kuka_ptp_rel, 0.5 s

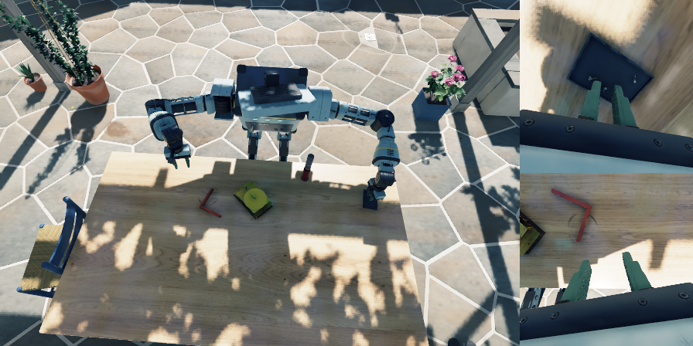R joints 126 76 -72 115 -83 105 -154, 439 -403 1037, 13 1 -99, 24 -97 3, 47. L joints 61 85 -45 92 85 -77 -72, 416 582 795, 1 0 -100, 98 21 1, 18. Torso joints 374. Base. Camera 1118 22 2187, -50 -4 -86, -8 100 0

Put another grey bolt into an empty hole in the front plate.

L: PTP_REL {A1 -0.32, A2 -1.12, A3 -0.31, A4 -1.25, A5 -0.90, A6 0.16, A7 -2.41}
L: GRIP(11.2)
